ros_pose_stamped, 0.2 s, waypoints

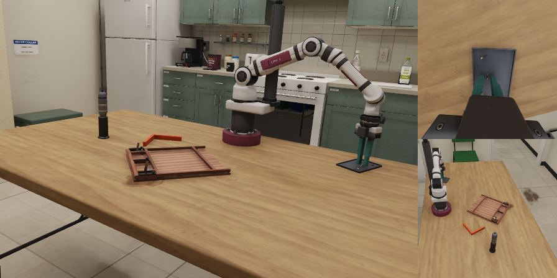R 9 507 22, 1 0 -100, -44 -90 0, 16. Camera 1334 661 406, -82 -51 -26, -54 84 5
pose: {position: {x: 0.0095, y: 0.5065, z: 0.0216}, orientation: {x: -0.975, y: 0.223, z: -0.004, w: 0.001}}
gripper: {position: 0.0160}

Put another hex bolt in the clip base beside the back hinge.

pose: {position: {x: 0.0095, y: 0.5067, z: 0.0207}, orientation: {x: -0.976, y: 0.219, z: -0.004, w: 0.001}}
